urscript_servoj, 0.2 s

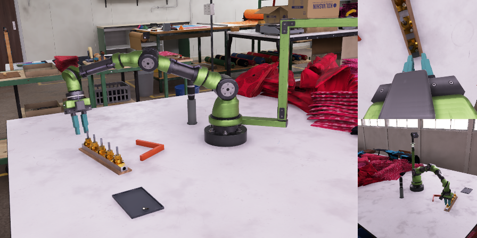R joints 61 62 -21 45 0 103 -165, 247 -504 76, 17 21 -96, 81 -59 2, 22. Camera 1451 399 540, -89 -36 -29, -37 93 -4
servoj([1.0703, 1.0799, -0.3655, 0.7921, -0.0012, 1.7966, -2.8766])
rq_move(194)

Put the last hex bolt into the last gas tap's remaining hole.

servoj([1.0682, 1.0679, -0.3662, 0.7809, -0.0168, 1.8242, -2.8794])
